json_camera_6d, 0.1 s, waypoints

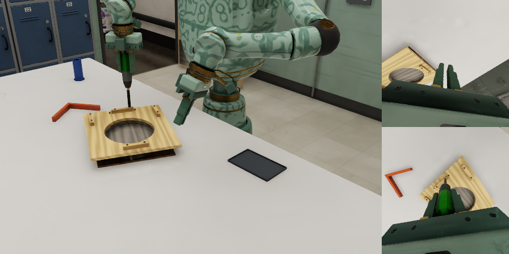R -219 -198 1337, 0 89 46, 98 9 -17, 30. L -29 -20 1033, -40 88 28, -34 14 -93, 9. Base. Camera 1402, 0 -89 -46
{"right": {"position": [-0.219, -0.198, 1.337], "rotation": [0.189, -0.457, 0.869, 0.982, 0.086, -0.168], "gripper": 0.030}, "left": {"position": [-0.029, -0.020, 1.033], "rotation": [0.853, 0.462, -0.243, -0.341, 0.140, -0.930], "gripper": 0.009}, "base": [0.000, 0.000, 0.000]}

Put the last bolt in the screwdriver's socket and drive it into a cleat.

{"right": {"position": [-0.218, -0.195, 1.340], "rotation": [0.189, -0.453, 0.871, 0.982, 0.082, -0.170], "gripper": 0.016}, "left": {"position": [-0.029, -0.019, 1.033], "rotation": [0.853, 0.461, -0.243, -0.341, 0.141, -0.930], "gripper": 0.010}, "base": [0.000, 0.000, -0.001]}
